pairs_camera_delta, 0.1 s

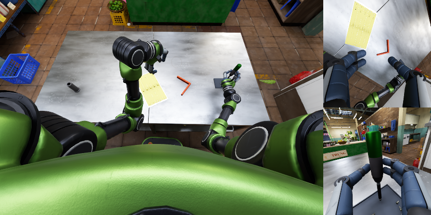R 529 -258 833, 54 -78 31, 84 50 -20, 23, tips 0 -22 145, 12 19 146, -12 19 146. L -16 -215 563, 15 1 99, 71 -69 -10, 50, tips 0 34 145, 12 -33 146, -12 -33 146. Base. Camera 1577, 0 -36 -93

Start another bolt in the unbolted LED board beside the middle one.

R: position x=+0 y=+0 z=+2 rotation rx=+0.2 ry=+0.0 rz=+0.0 grip=-15 thumb thumb_x=+0 thumb_y=+22 thumb_z=-9 index index_x=+0 index_y=-16 index_z=-6 middle middle_x=+0 middle_y=-16 middle_z=-6 | L: position x=+0 y=+0 z=+0 grip=+1 thumb thumb_x=+0 thumb_y=+0 thumb_z=+0 index index_x=+0 index_y=+0 index_z=+0 middle middle_x=+0 middle_y=+1 middle_z=+0 | base forward=+0 left=+0 turn_left=+0.0
